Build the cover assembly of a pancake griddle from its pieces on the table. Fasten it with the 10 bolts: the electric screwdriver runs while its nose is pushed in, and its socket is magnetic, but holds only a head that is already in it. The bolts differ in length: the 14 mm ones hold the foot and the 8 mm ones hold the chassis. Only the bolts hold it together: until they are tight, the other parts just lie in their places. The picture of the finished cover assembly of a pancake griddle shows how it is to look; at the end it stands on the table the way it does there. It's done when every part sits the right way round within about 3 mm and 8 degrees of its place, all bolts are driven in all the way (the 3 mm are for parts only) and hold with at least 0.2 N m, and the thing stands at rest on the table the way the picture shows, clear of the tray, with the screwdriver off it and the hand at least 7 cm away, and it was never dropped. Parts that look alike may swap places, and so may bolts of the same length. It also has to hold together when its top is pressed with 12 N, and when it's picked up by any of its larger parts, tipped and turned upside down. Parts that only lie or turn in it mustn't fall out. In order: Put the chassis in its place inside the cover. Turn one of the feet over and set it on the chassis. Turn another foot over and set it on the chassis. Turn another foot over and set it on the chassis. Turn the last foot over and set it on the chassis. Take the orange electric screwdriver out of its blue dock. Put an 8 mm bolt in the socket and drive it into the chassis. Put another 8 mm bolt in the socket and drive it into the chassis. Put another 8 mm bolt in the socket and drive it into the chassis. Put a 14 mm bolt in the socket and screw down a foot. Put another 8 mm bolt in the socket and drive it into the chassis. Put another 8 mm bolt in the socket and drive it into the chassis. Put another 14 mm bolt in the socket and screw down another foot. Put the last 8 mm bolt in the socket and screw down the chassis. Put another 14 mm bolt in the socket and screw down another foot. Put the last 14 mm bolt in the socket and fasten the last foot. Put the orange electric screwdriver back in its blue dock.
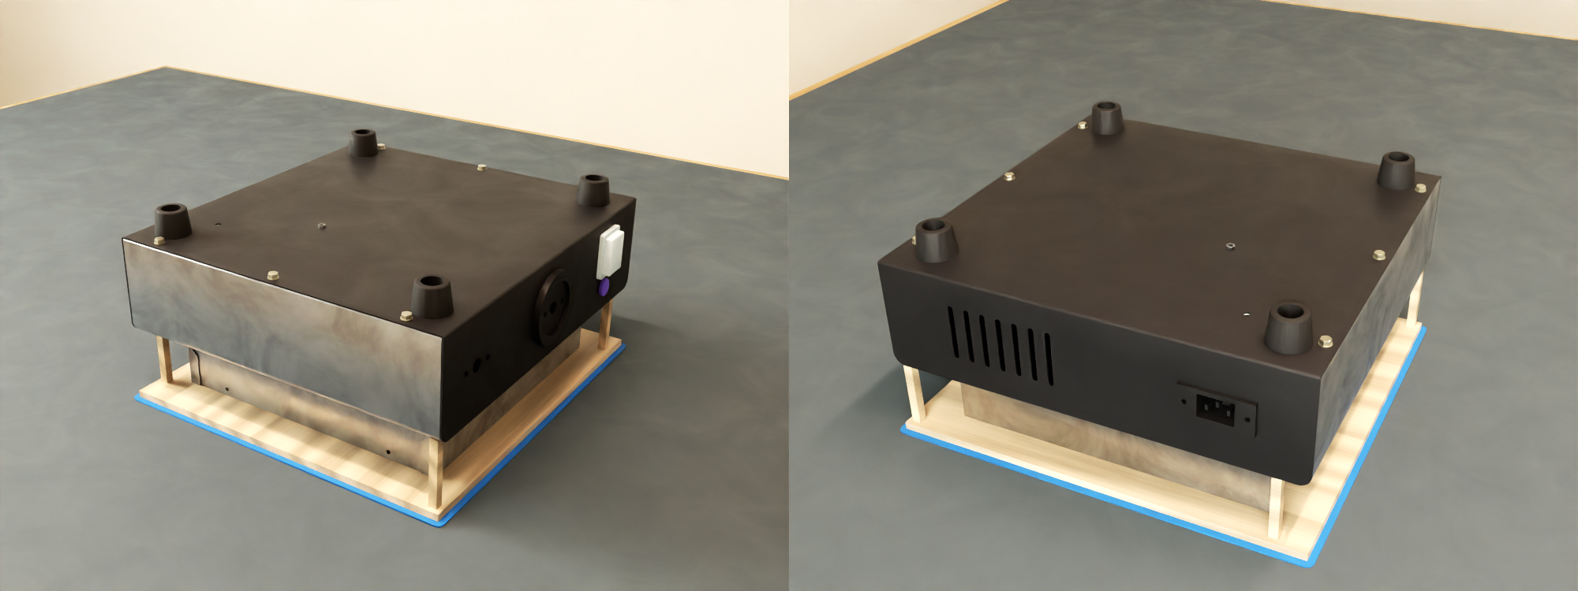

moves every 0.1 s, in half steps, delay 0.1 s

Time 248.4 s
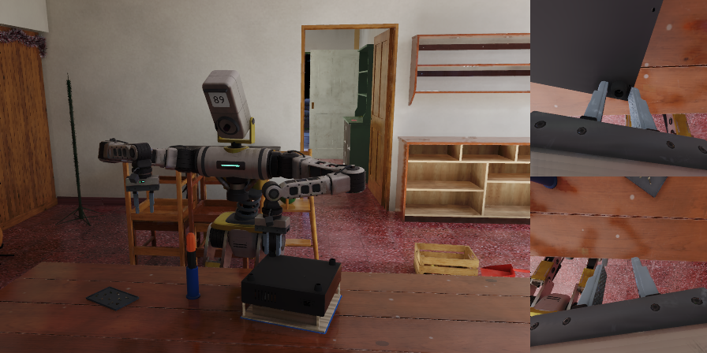C513 R393617633500600500402500483039e347570688 L507647608500600500406500534031e576586626

L484454496e490478490
L470444493500496500506
L448438490500494500500
L428442484500492500505e435472452
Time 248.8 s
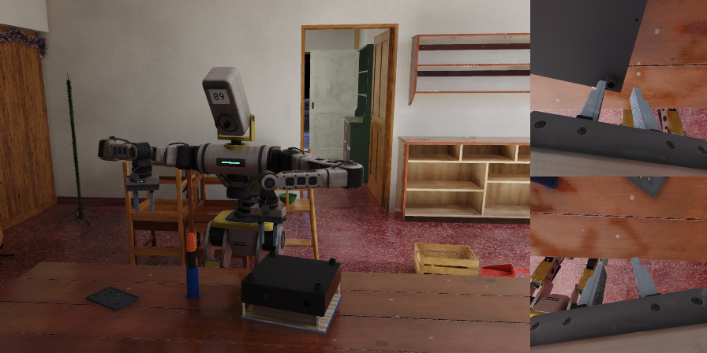C513 R393617633500600500402500483039e346568688 L502636607500600500405500533037e573582624

R499498499e504506501 L415446480500490500500
L408454478500490500505e414472453
Re504510501 L405460481500490500500
L401458480499488501505
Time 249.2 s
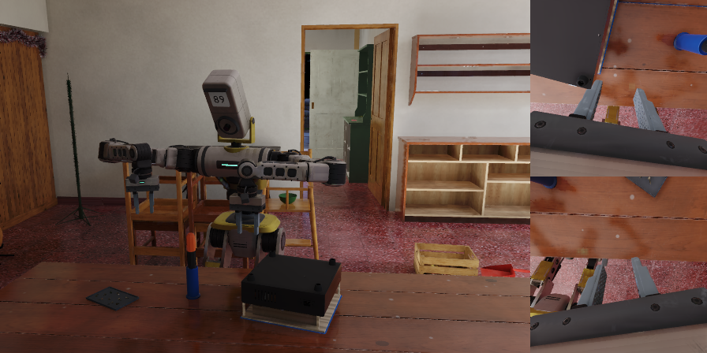C513 R393617633500600500402500483039e346570688 L486627603500600500404500527047e557577613

L401466483500488503500
L398470483501490501500
L397476481500490500500
L400484478499490501500
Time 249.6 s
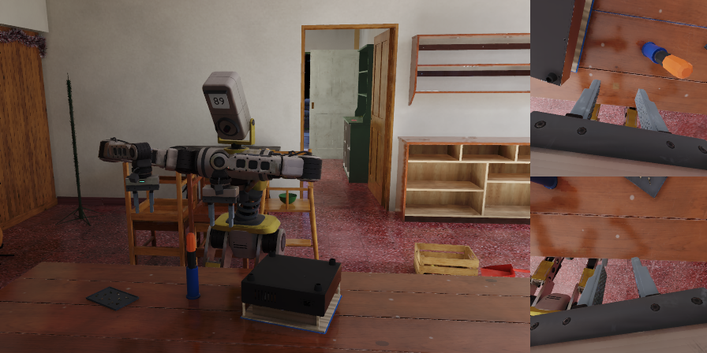C513 R393617633500600500402500483039e347570688 L462618599500600501402500518052e536572607

L408496478499490501500
L421506480499490501505
L441512486499492501500
L463512491499496501496
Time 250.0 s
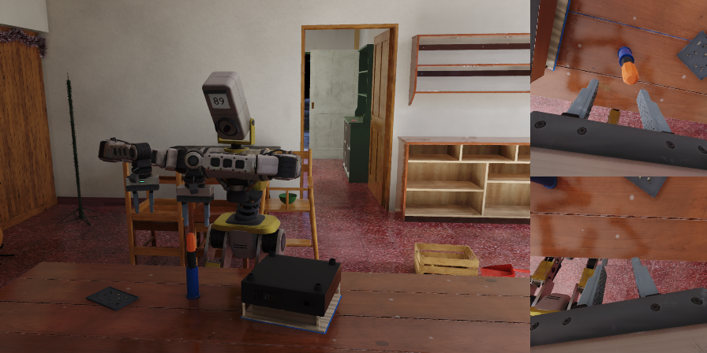C513 R393617633500600500402500483039e347570688 L443617595500600500401500511057e516571607

L484508496
hold
hold
hold
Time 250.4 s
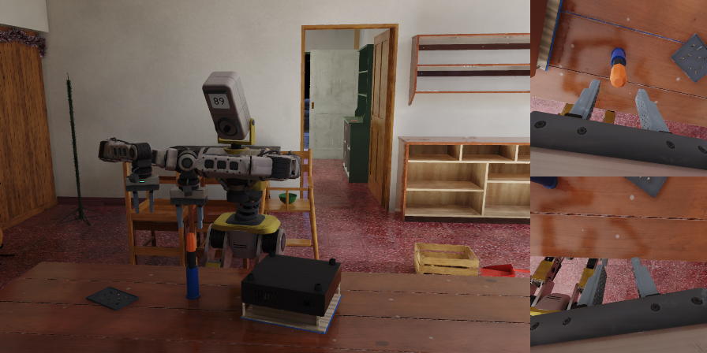C513 R393617633500600500402500483039e347570688 L440619594500600500400500510054e511572608

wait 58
L499502499500502500500
L499510499500510500500
L500522500500520500500
L500536500500530500500
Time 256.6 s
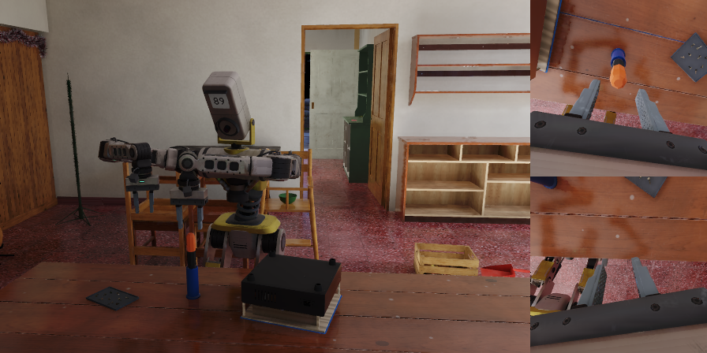C513 R393617633500600500402500483039e347570688 L440619594499600500401499511054e511572607

L499548499500534500500
L499556499500526500500
L500560497500516500500
L501560499
